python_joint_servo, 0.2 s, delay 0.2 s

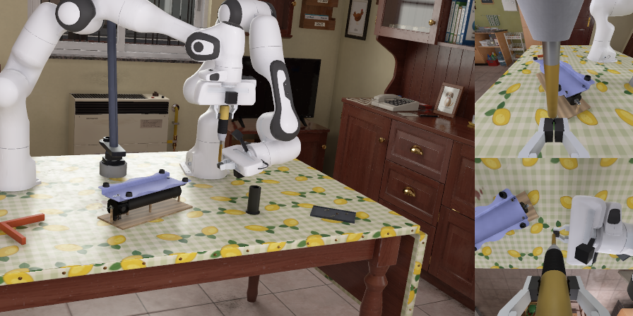R joints 70 28 -14 83 7 71 55, 417 234 319, 0 0 -100, 0 100 0, 31. L joints -9 14 -2 150 75 82 16, 416 244 148, 0 -98 -20, -100 0 0, 2. Camera 2086 -572 699, -85 44 -27, 44 89 9
right.servo_j([1.223, 0.480, -0.248, 1.444, 0.127, 1.236, 0.959])
right.gripper.move(0.031)
left.servo_j([-0.165, 0.244, -0.043, 2.622, 1.317, 1.437, 0.272])
left.gripper.move(0.002)

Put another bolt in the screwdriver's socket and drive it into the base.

right.servo_j([1.223, 0.487, -0.245, 1.457, 0.127, 1.219, 0.957])
right.gripper.move(0.000)
left.servo_j([-0.165, 0.243, -0.043, 2.622, 1.317, 1.440, 0.272])
left.gripper.move(0.003)
